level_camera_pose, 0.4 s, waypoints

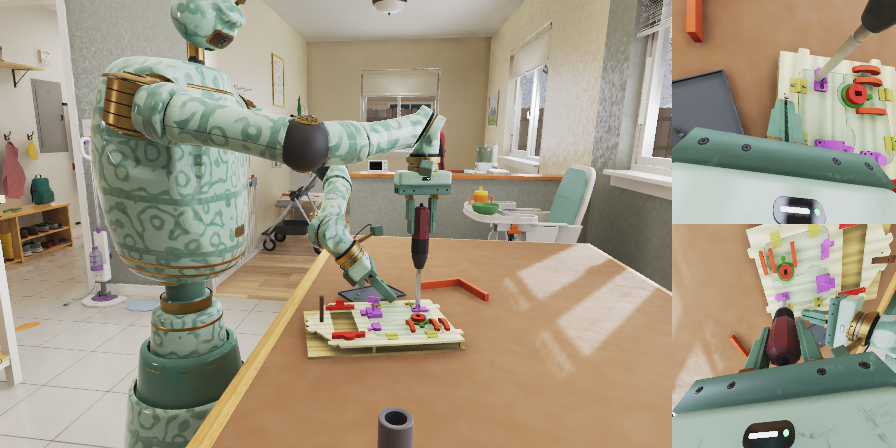R 183 198 925, 1 100 -1, -99 0 -12, 34. L 126 371 970, 69 72 -1, -1 1 -100, 2. Base. Camera 410, 0 20 98, 100 0 0
R546549481501600499401500488034 L532593492569572499499501400002 B500500500

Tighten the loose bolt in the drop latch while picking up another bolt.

R546550481501600499401500488024 L532595493568573499499500400000
